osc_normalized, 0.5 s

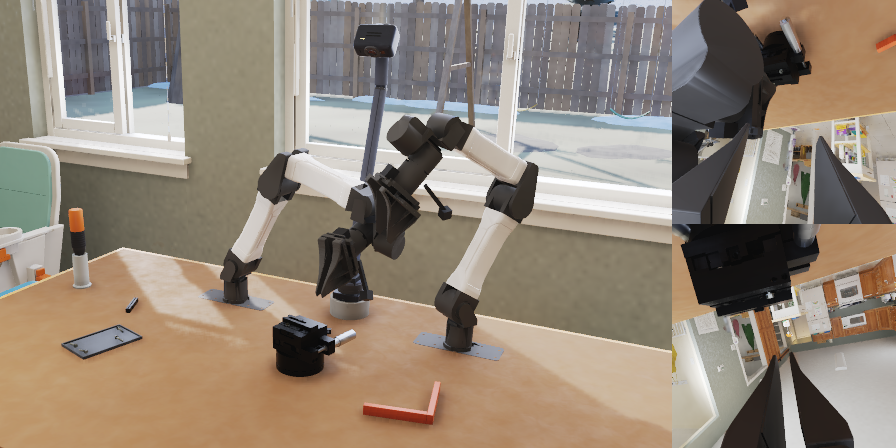R 269 51 161, 92 -21 -32, 24 97 5, 12. L 205 167 291, 42 -49 -76, 75 66 -1, 64. Camera 1555 667 728, -87 -40 -28, -42 91 2

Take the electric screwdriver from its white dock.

[0.013, -0.223, 0.027, 0.011, 0.014, -0.013, 0.27, 0.000, 0.000, 0.000, 0.000, 0.000, 0.000, -0.70]
